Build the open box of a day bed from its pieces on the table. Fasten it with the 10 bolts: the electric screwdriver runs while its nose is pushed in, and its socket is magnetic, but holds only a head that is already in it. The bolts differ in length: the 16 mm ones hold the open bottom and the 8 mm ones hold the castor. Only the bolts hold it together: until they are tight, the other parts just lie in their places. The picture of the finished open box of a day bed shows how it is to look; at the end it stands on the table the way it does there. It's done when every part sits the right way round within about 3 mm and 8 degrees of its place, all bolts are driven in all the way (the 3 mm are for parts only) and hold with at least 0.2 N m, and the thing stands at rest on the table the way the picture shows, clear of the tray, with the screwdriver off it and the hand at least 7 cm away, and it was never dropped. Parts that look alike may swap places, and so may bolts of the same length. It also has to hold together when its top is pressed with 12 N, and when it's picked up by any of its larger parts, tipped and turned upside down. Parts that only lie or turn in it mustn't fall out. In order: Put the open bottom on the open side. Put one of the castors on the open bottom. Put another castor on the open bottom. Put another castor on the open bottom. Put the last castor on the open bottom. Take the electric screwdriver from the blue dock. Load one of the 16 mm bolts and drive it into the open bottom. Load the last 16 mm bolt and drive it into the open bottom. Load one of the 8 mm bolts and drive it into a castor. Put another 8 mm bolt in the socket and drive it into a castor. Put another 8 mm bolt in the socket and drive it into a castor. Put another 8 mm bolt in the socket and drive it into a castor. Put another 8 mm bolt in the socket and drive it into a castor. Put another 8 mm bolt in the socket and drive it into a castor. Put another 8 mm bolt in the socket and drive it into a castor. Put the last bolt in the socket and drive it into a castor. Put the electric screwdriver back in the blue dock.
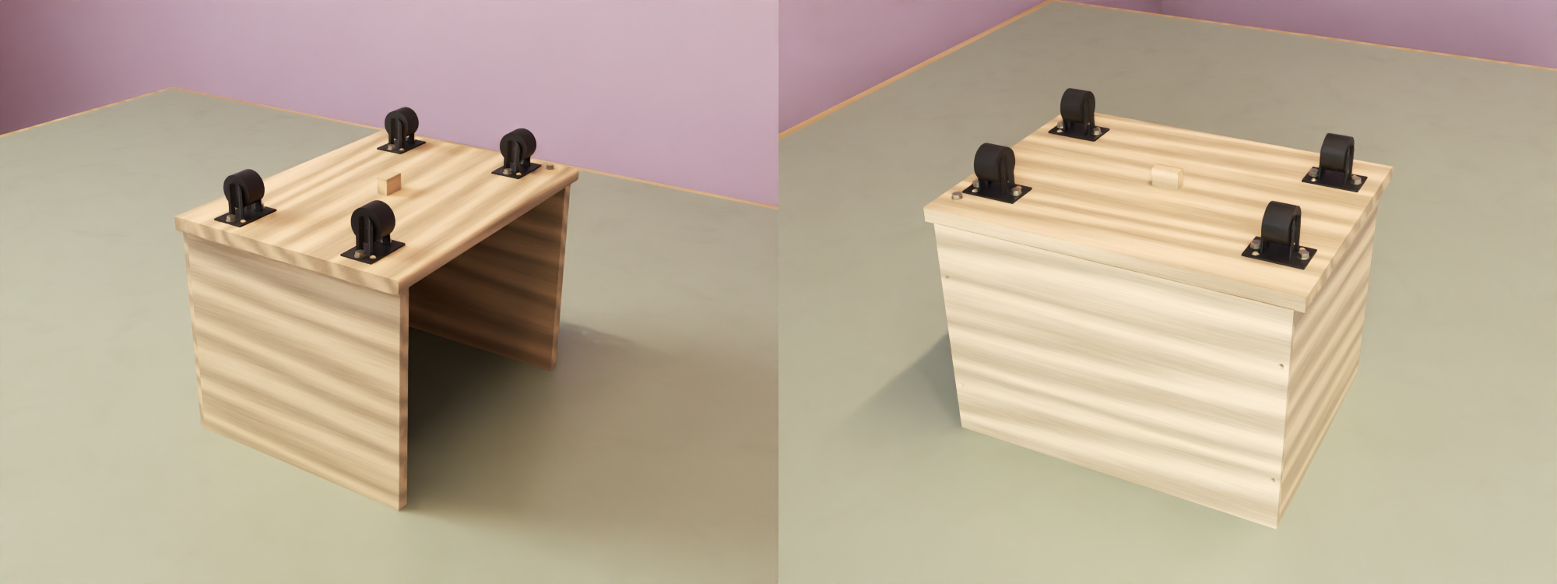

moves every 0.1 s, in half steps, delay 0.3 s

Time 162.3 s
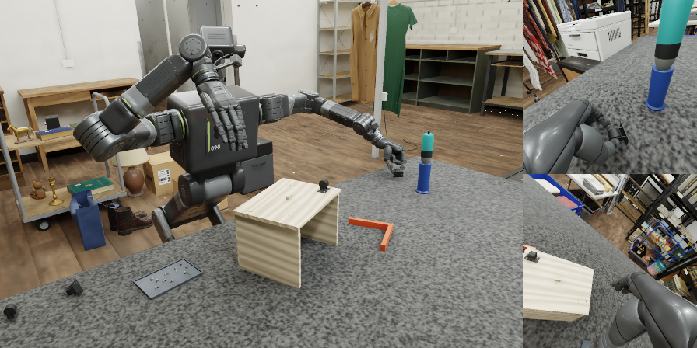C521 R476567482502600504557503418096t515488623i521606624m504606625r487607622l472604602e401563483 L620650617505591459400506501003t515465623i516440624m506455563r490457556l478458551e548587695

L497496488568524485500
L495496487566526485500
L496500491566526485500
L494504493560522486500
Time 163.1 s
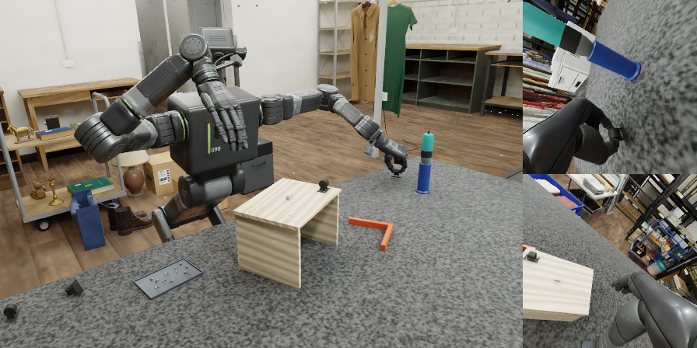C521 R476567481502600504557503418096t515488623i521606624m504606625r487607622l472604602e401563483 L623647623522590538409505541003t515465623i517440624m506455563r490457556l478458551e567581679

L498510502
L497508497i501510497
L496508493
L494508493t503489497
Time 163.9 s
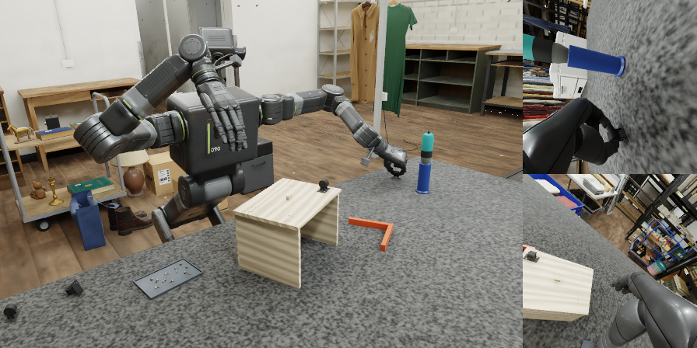C521 R475567481502600505557503418096t515488623i521606624m504606625r487607622l472604602e401563483 L623649624528581551412501547003t515466623i516441624m506455563r490457556l478458551e570581675

Lt500501500i500498500
Lt500502500i500497500
Lt501509500i500491500m500501503r500501503l501501502
Lt501510500m500501505r500502506l501502505
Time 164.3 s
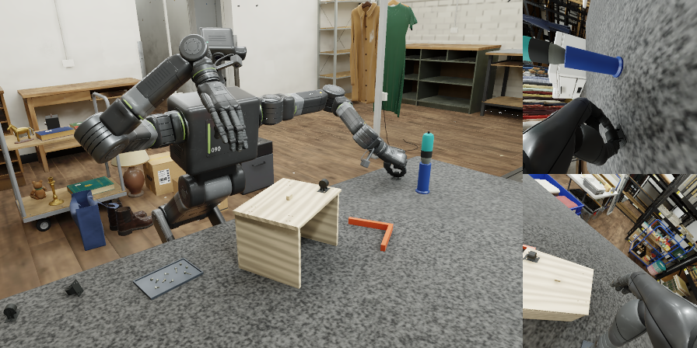C521 R476567481502600504557503418096t515488623i521606624m504606625r487607622l472604602e401563483 L623650623528582551411501547006t514468624i516439625m506455563r490457556l478458551e571581674

Li499494501m500502507r500503506l501502506
Li499497501m500500506r500501506l500502505
L498496500497500503500t500502500m500500506r500500504l500501504
L498494502487500507500i500499500m500500502r500500503
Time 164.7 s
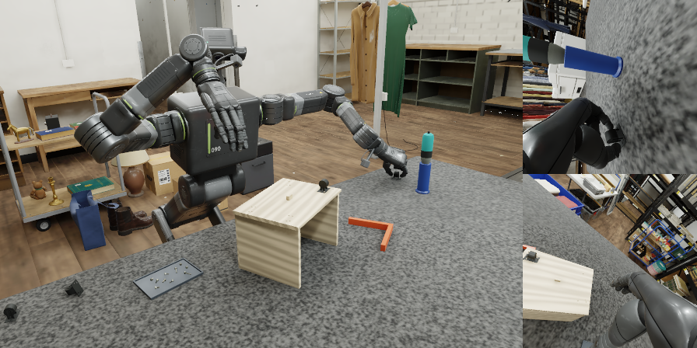C521 R476567481502600504557503418096t515488623i521606624m504606625r487607622l472604602e401563483 L623650623528582551411501547016t515475624i516431625m506456566r490459559l479459553e571581674

L501492506476500512500t500502501i500498500m500500502
L502490508461500519500m500499502r500500501
L502490510448500526500t500502500i499498500
L502488510443500529500e450506552
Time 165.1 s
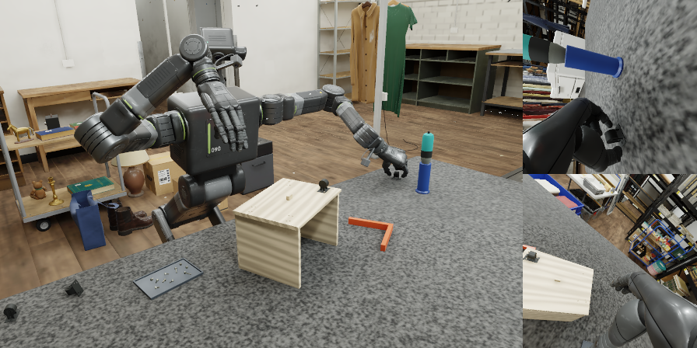C521 R476567481502600504557503418096t515488623i521606624m504606625r487607622l472604602e401563483 L623650623526584548411501547021t515479624i515428626m506457573r490460565l479461559e570581675

L502490510447500526500t500502500i500499500
L504492507457500520500t500501500
L501494506473500514500
L500494502485500507500
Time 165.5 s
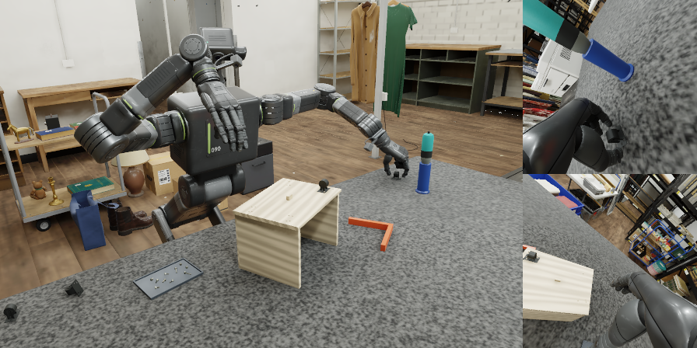C521 R476567481502600505557503418096t515488623i521606624m504606625r487607622l472604602e401563483 L623651622512597521411501546025t515481624i515426625m506456574r490460566l479461559e562581684

hold
hold
hold
hold
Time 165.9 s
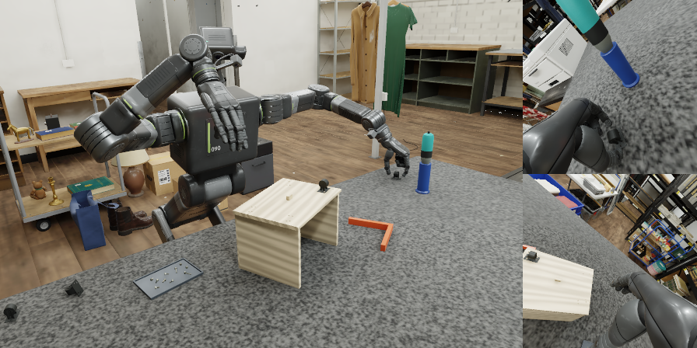C521 R476567481502600504557503418096t515488623i521606624m504606625r487607622l472604602e401563483 L622651621501600500411501546026t515482624i515425626m506456574r490460566l479461559e557582688

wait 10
Li500501500
L498496500500506500500t500495499i500505499m500500499r500500499
L498494500500508500500t501490499i501510499m500500497r500500497l500500498
Lt501486498i501513498
Lt501487498i501512498m500500497r500500497l501500497
Lt501489498i501510498m500500497r500500497l501499497
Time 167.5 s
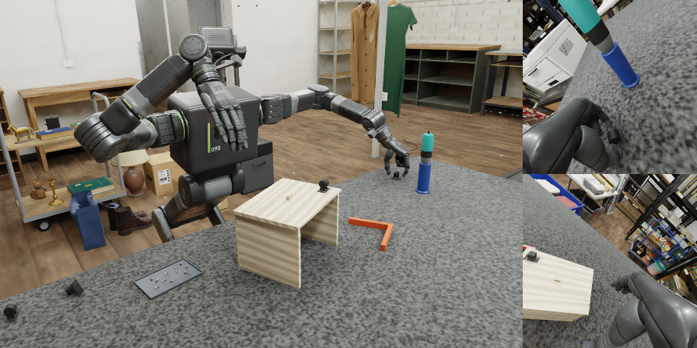C521 R476567481502600504557503418096t515488623i521606624m504606625r487607622l472604602e401563483 L622651621501600499412501547025t515481624i515426625m506456574r490460566l479461559e557582689

Lt501492498i501508498m500500497r500500497
Lt500493498m500500497r500500497l500500498
Lt500492498i500508498m500500497r500500497l500500498
Lt500492498m500500497l500500498
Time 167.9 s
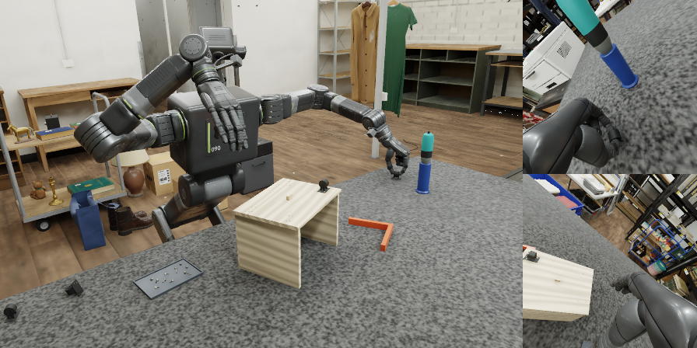C521 R476567481502600504557503418096t515488623i521606624m504606625r487607622l472604602e401563483 L622651622501600499413501549005t516467622i516439624m506456570r490460562l480461556e557581689

Lt501491498i501509498m500500497r500499498l500499498
Lt501490498i502510497m500500497
Lr500499499l500499499
Lm500499498r499499499
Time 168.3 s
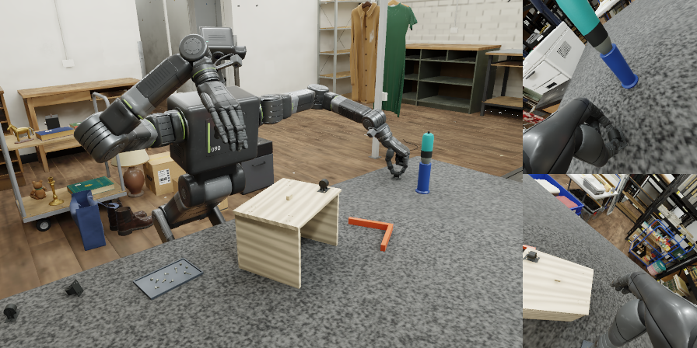C521 R476567481502600504557503418096t515488623i521606624m504606625r487607622l472604602e401563483 L622651621501600499413501549003t515466623i516440624m506456566r490460558l479460553e557581689

Lt501489497i501511497
Lr500499499l500499499
Lr500499499
Ll500499499
Li502511496r500499499
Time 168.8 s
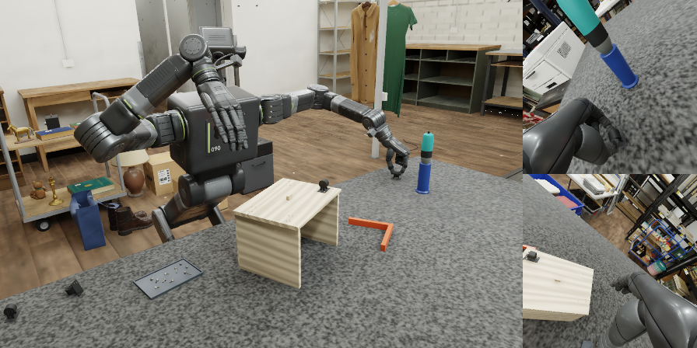C521 R476567481502600504557503418096t515488623i521606624m504606625r487607622l472604602e401563483 L622651621501600499413501549003t515466623i516440625m507455563r490458557l479459551e557581689

hold
L500492500
L498480498
L492454494
L484428485
L476408475500498500500e500506500
L470400468500496500500
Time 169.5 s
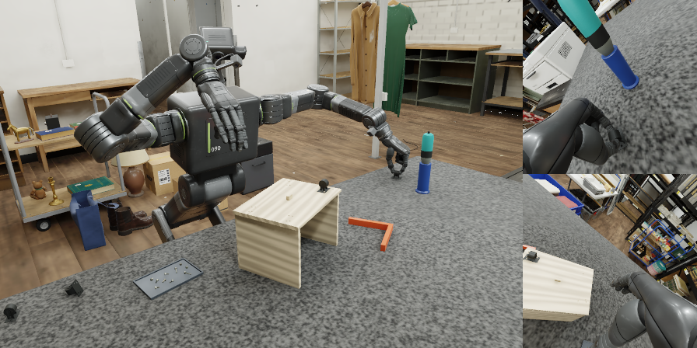C521 R476567481502600504557503418096t515488623i521606624m504606625r487607622l472604602e401563483 L622649621501600499413501549003t515466623i516441624m507455562r490457555l478458551e557581689

L469392462
L469390462500496500500
L468390460
L466394458502498500500
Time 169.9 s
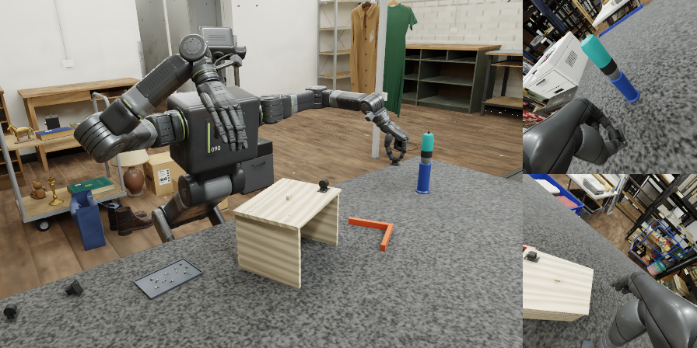C521 R476567481502600504557503418096t515488623i521606624m504606625r487607622l472604602e401563483 L618632617501600499412501548003t515466623i516441624m507455562r490457555l478458551e557582689

L464396459502498500500
L464398459500496500500
L464396459500496500500
L464394457500496500500
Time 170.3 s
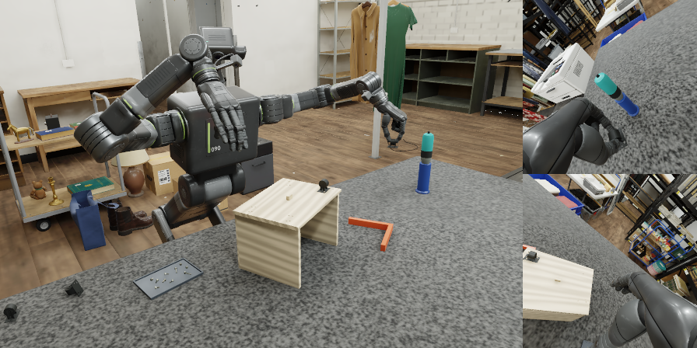C521 R476567481502600504557503418096t515488623i521606624m504606625r487607622l472604602e401563483 L612612609501600499411502546003t515466623i516441624m507455562r490457555l478458551e562581685

L464396459
L469400464500498502500
L475418473500498502500e533470439
L481440482
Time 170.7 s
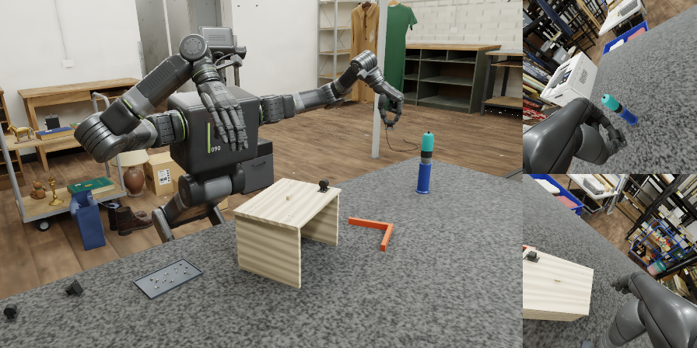C521 R476567481502600504557503418096t515488623i521606624m504606625r487607622l472604602e401563483 L605592601502600499410502544003t515466623i516441624m507455562r490457555l478458551e570578675

L488464491
hold
hold
hold
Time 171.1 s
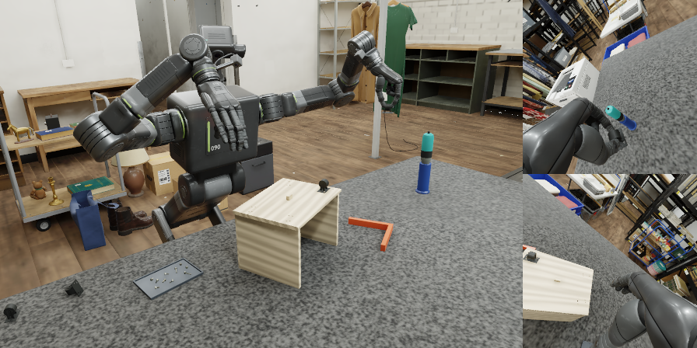C521 R476567481502600504557503418096t515488623i521606624m504606625r487607622l472604602e401562483 L601578596501600499410501543003t515466623i516441624m507455562r490457555l478458551e577573663

hold
hold
hold
hold
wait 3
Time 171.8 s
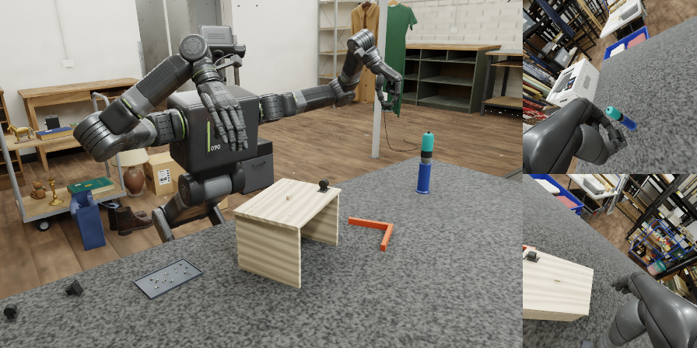C521 R476567481502600504557503418096t515488623i521606624m504606625r487607622l472604602e401563483 L601578596501600500410501543003t515466623i516441624m507455562r490457555l478458551e578573661

hold
L494496493500502498500
L488496472500512498500
L474496440500528500500e510486473
Re504504499 L458496407500546500500
L440496380500560500500e519472438
Re505508497 L419498358500572500500e522468423
L395496345500580500500e519460410
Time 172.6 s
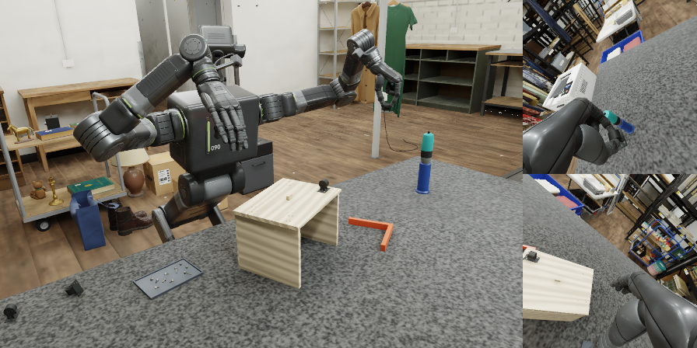C521 R476567481502600504557503418096t515488623i521606624m504606625r487607622l472604602e401562483 L600577591501600499413501550003t515466623i516441624m507455562r490457555l478458551e579572659

L374500342500586500500e515462396
L356498344498590500500e507456388
Re502502498 L342504355498588500500e499456385
L334508374498582500500e488458384
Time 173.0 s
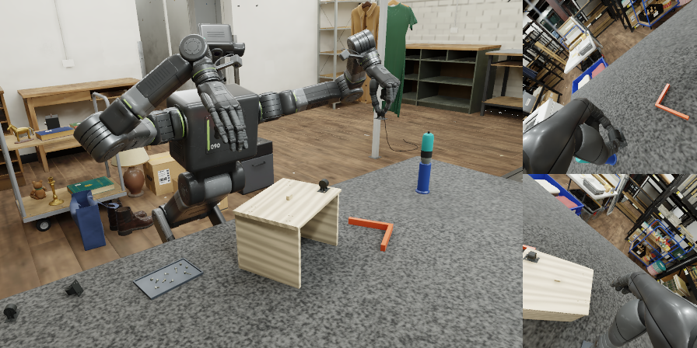C521 R476567481501600505557503418096t515488623i521606624m504606625r487607622l472604602e401563483 L589577567501600500443500582003t515466623i516441624m507455562r490457555l478458551e583566645

Re507510494 L333512386498576500500e480460384
L339508403497570503500e471458392
L347508424497562503500e466460403
L362512443498554502500e464468414
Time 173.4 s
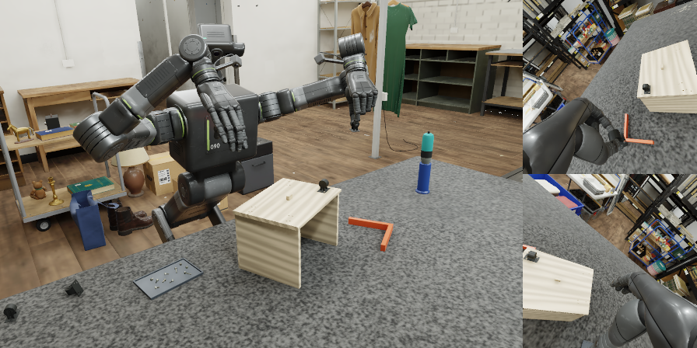C521 R475567481502600505557503418096t515488623i521606624m504606625r487607622l472604602e401564483 L564579538500600500497500600003t515466623i516441624m507455562r490457555l478458551e583558622

L385514454498544500500e464474424
L410510465498532500500e468478442
L434510478498522500500
L460506488498514502500e486494474
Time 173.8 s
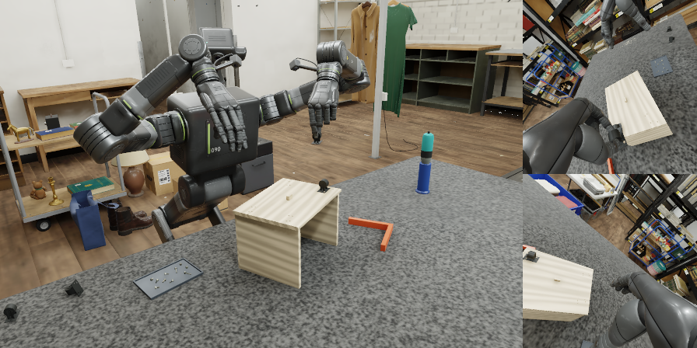C521 R475567481502600505557503418096t515488623i521606624m504606625r487607622l472604602e401563483 L537581520499600500539501592003t515466623i516441624m507455562r490457555l478458551e577550603

L483500496
hold
hold
hold
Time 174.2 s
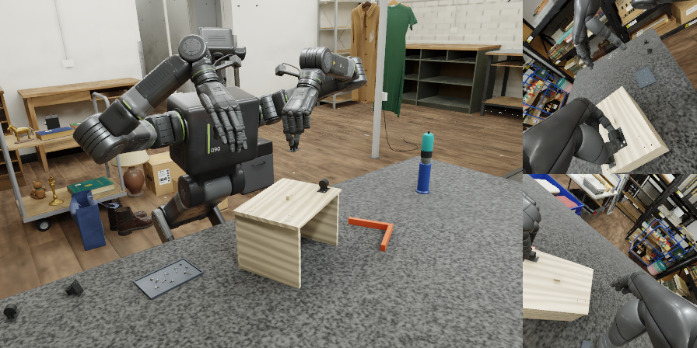C521 R475567481502600505557503418096t515488623i521606624m504606625r487607622l472604602e401563483 L524583513499600499554501584003t515466623i516441624m507455562r490457555l478458551e572547594

hold
hold
L499498504
L499504504
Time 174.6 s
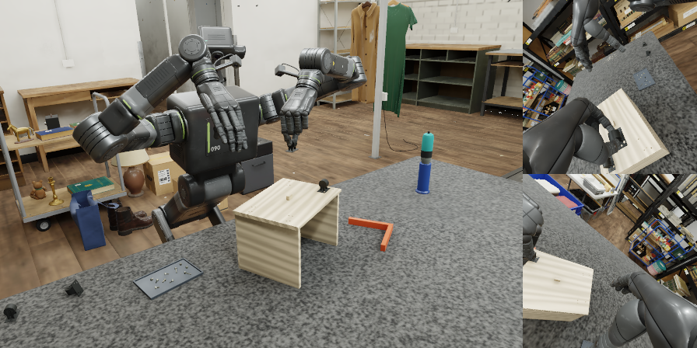C521 R475567481502600505557503418096t515488623i521606624m504606625r487607622l472604602e401563483 L523583513498600499555502584003t515466623i516441624m507455562r490457555l478458551e572546594

L498516502
L500536502
L500560502500500498500
L501570504
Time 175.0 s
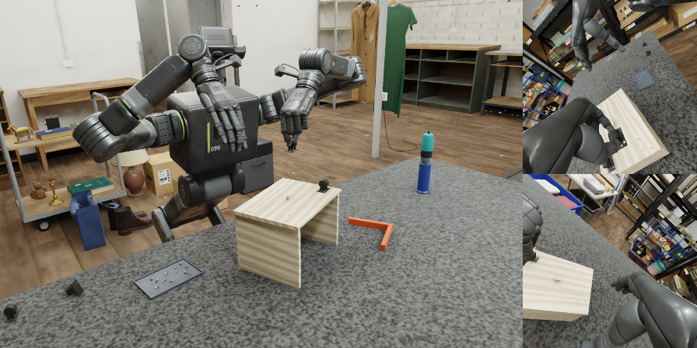C521 R475567481502600505557503418096t515488623i521606624m504606625r487607622l472604602e401563483 L523584513498600499555502584003t515466623i516441624m507455562r490457555l478458551e572547594

L499568504e511524502
L499550504
L499534504
L499518504
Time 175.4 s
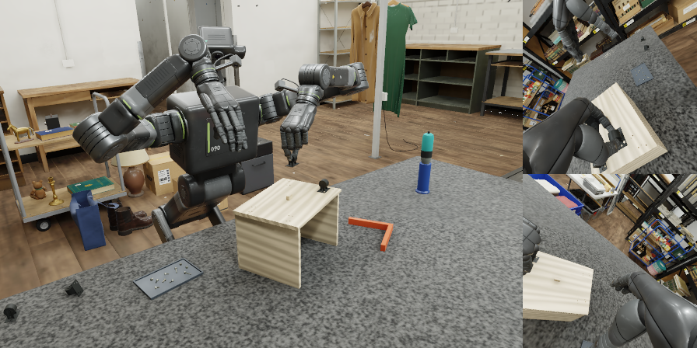C521 R475567481502600505557503418096t515488623i521606624m504606625r487607622l472604602e401563483 L523595513499600499555501584003t515466623i516441624m507455562r490457555l478458551e574551593

hold
L500502502
hold
L500498502
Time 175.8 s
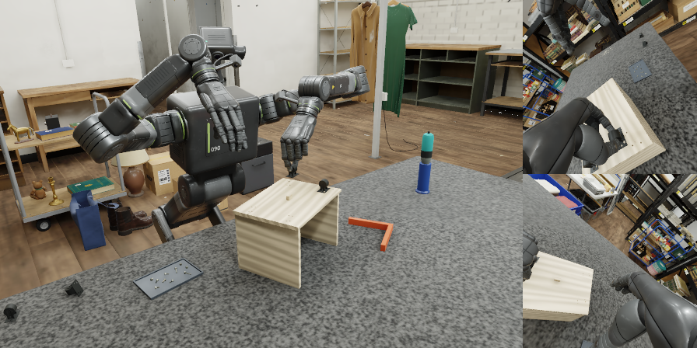C521 R475567481502600505557503418096t515488623i521606624m504606625r487607622l472604602e401563483 L523602513499600499555502584003t515466623i516441624m507455562r490457555l478458551e575554594

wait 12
L499500504
L497504505
L495508507502498500500
L495508507502498502500
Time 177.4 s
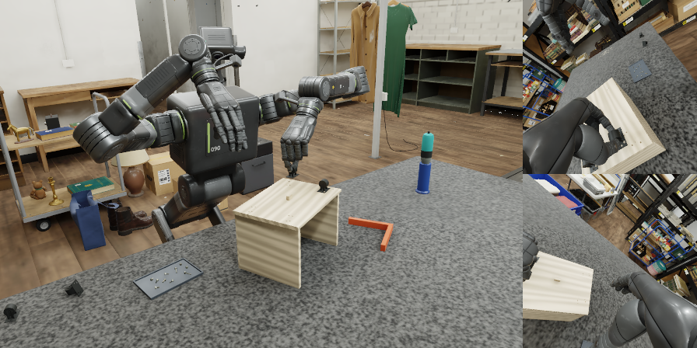C521 R475567481502600505557503418096t515488623i521606624m504606625r487607622l472604602e401563483 L523602513499600499555502584003t515466623i516441624m507455562r490457555l478458551e575554594

L495508507
L495508507
L494508508500498500500
L494506508502498502500
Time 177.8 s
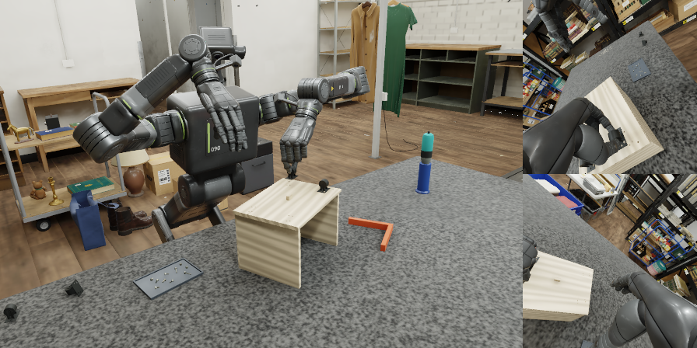C521 R475567481502600505557503418096t515488623i521606624m504606625r487607622l472604602e401563483 L523603514499600500554501584003t515466623i516441624m507455562r490457555l478458551e575554594

L495506507
L495508507
L497508505
L498506500
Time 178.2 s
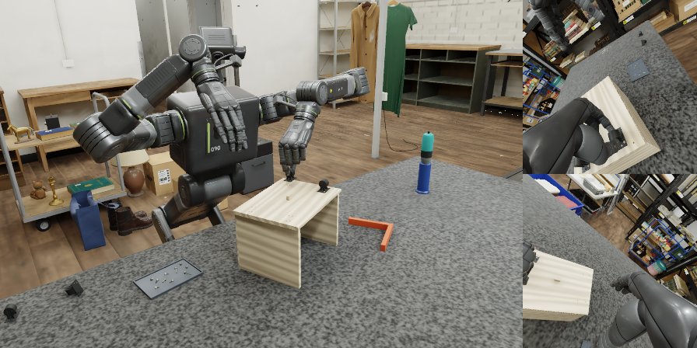C521 R475567481502600505557503418096t515488623i521606624m504606625r487607622l472604602e401563483 L522605515498600500553501585003t515466623i516441624m507455562r490457555l478458551e576555594

L500504500
L500504500
L500504500
L500504500
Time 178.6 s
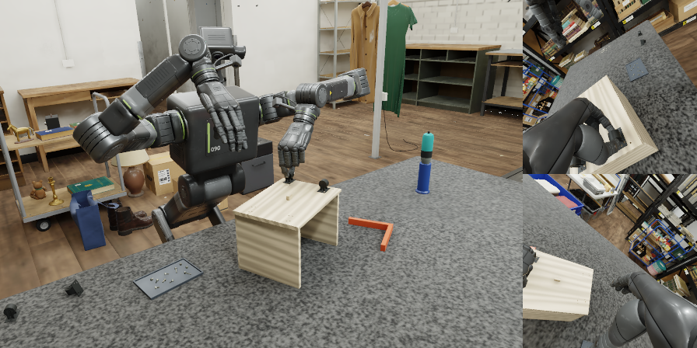C521 R475567481502600505557503418096t515488623i521606624m504606625r487607622l472604602e401563483 L521607516498600501553500585003t515466623i516441624m507455562r490457555l478458551e576555594

L502502500
L502502500
L502502500t501489496
L500504498i501510497
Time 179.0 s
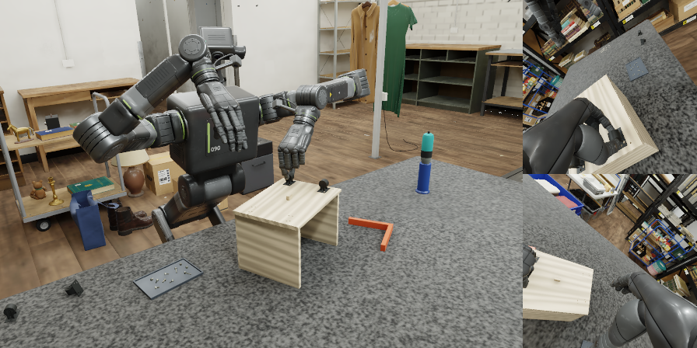C521 R475567481502600505557503418096t515488623i521606624m504606625r487607622l472604602e401563483 L521608515498600501553500585003t515466623i516441624m507455562r490457555l478458551e576556593

L500498502
Li501509497
hold
hold
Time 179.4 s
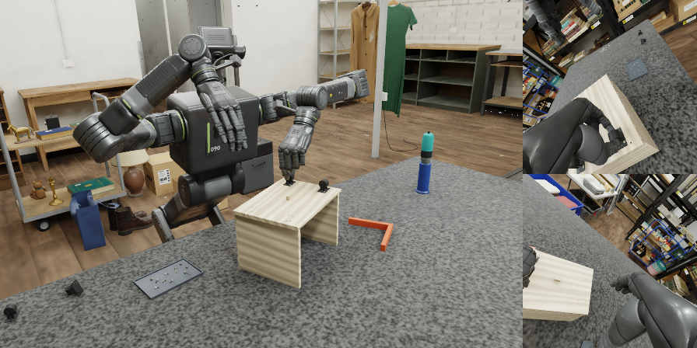C521 R475567481502600505557503418096t515488623i521606624m504606625r487607622l472604602e401563483 L521609515498600501553500585003t516466623i516441624m507455562r490457555l478458551e576556593

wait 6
Lt500489497
hold
hold
hold
Lt500491497i501508497
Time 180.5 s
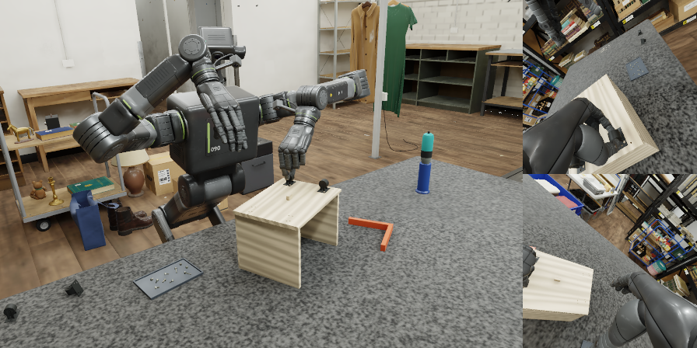C521 R475567481502600505557503418096t515488623i521606624m504606625r487607622l472604602e401563483 L521608515498600501553500585003t515466623i516441624m507455562r490457555l478458551e576556593

Lt500497499i500503499
Lt500501500i500499500
Lt500501500i500499500
Lt500502500i500498500
Lt500502500i500498500
Lt500506500i500495500m500500501r500500501l500500501
Lt500509501i500491501m500501505r500502504l500502504
Lt500508501i499492501m500501506r500501505
Li499494501m500500506r500501505l500501504
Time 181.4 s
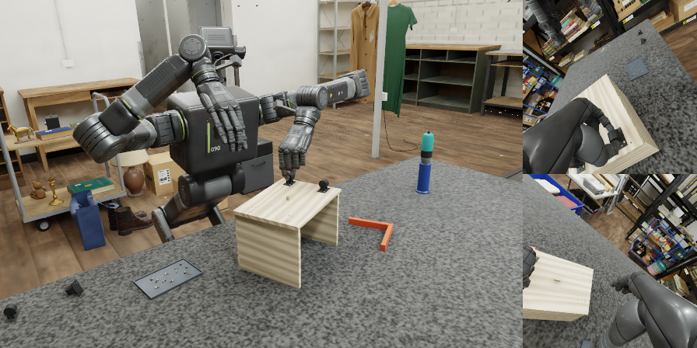C521 R475567481502600505557503418096t515488623i521606624m504606625r487607622l472604602e401563483 L521609515498600501553500585008t515469624i516438624m507455562r490457555l478458551e576556593

Lt500503500m500500506r500501506l500501505
Lm500500502r500501505
Lm500500502l500501503
Lm500500502r500500502
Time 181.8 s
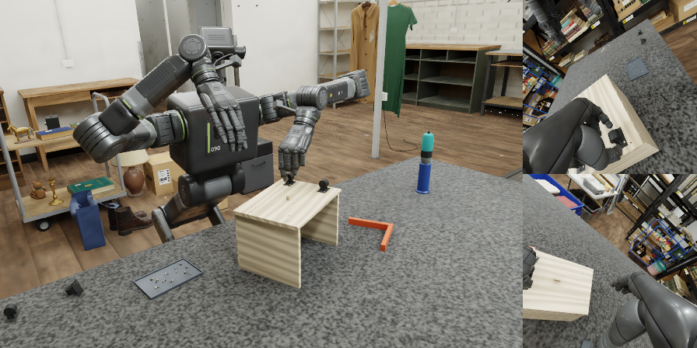C521 R475567481502600505557503418096t515488623i521606624m504606625r487607622l472604602e401563483 L521609515498600501553500585020t515477625i515429626m507456569r490459561l478460555e576556593

L500496502
L500488502
L498480502m500500501
L498466502
L499456504
